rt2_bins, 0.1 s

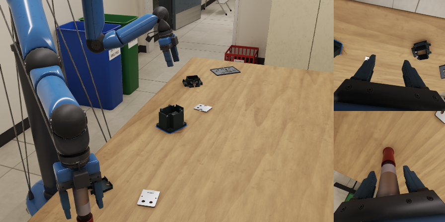R 544 -621 152, 8 -7 -99, 65 76 -1, 66. L 385 353 174, 27 0 -96, 1 100 0, 66. Base. Camera 982 -1131 737, -35 82 -46, 92 39 -2

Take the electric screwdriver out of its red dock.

0 128 128 127 129 127 130 76 128 128 128 128 128 128 77 128 128 128
